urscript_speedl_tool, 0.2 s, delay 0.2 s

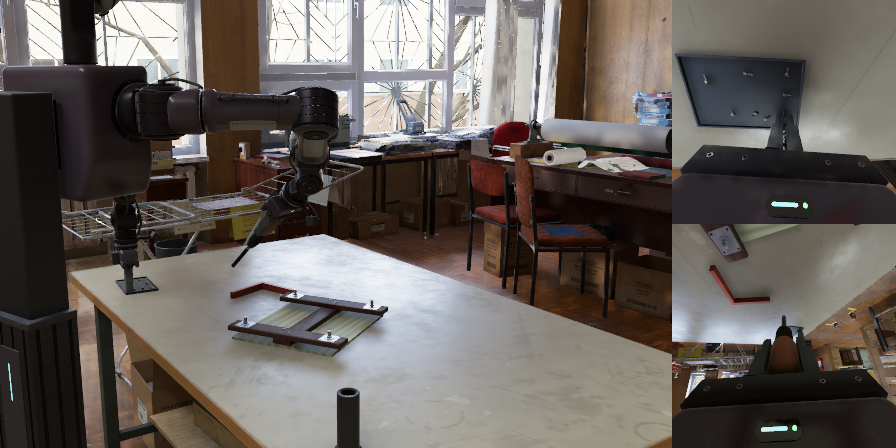R -188 418 1884, -58 71 40, -57 0 -82, 34. L -608 636 2080, 0 100 0, 42 0 -91, 2. Base. Camera 651, 0 21 98, 100 0 0

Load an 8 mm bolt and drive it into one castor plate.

speedl(in_tool([0.000, 0.000, 0.000, 0.00, 0.00, 0.00]), a=5) # right
rq_move(253) # right
speedl(in_tool([0.001, -0.001, -0.009, 0.00, 0.00, 0.00]), a=5) # left
rq_move(255) # left
set_base([0.000, 0.000, 0.00])
